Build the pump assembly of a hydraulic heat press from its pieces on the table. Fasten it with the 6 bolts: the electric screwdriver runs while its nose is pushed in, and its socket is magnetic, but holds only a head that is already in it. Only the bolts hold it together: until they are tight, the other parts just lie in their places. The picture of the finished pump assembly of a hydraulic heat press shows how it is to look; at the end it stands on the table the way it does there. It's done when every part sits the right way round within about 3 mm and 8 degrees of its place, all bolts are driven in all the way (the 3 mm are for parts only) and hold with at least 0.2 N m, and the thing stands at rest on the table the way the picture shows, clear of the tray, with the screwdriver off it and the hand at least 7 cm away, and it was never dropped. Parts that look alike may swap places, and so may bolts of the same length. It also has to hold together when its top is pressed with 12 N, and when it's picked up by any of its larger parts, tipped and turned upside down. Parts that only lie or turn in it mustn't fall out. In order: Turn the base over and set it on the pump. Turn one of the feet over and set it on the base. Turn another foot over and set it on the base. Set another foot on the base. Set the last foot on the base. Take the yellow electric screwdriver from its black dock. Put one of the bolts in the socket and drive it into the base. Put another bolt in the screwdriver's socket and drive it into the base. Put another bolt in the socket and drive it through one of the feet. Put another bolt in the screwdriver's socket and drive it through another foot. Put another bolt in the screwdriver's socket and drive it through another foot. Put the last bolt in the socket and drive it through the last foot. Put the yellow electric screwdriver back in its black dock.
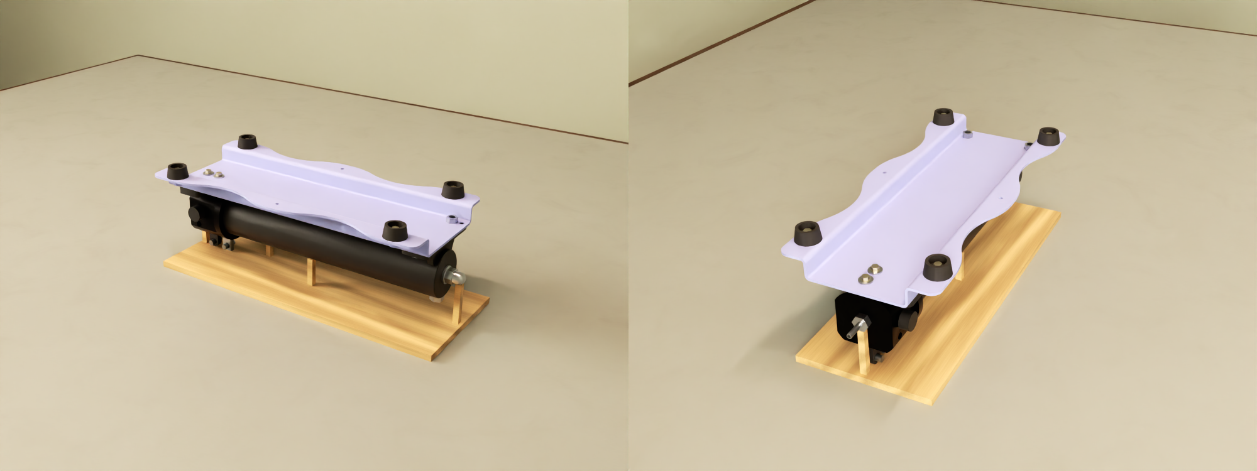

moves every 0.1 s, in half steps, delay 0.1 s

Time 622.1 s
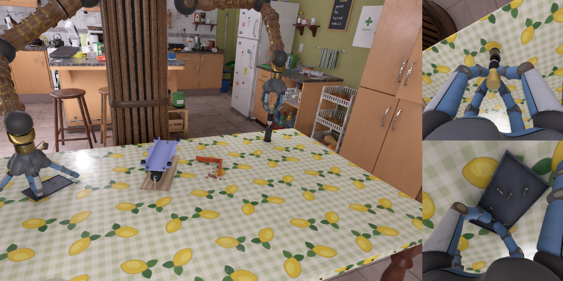C525 R346653453500600500571500430013t500484663i646500658m500516663r354500658e289536528 L593603601500600500574500567024t500527678i522499678m500483677r480500678e572466678

L496418500i460503470
R497502501 L497422496
L496438498r539499470e490458502
L500454500
L500468500
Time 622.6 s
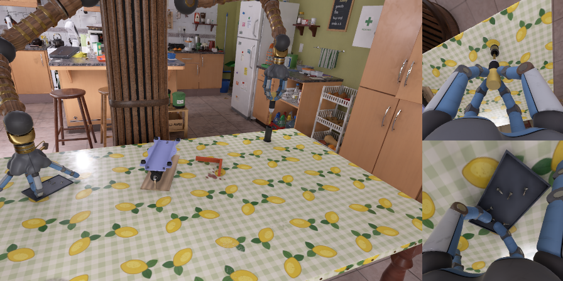C525 R346653453500600500571500430014t500483663i646500658m500517663r354500658e289536527 L593584601501600500574500567024t500527678i522499678m500483677r480500678e569452680

Rm500501502 L499480502
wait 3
Rt500500501 Lm500537470
hold
hold
Rm500501501
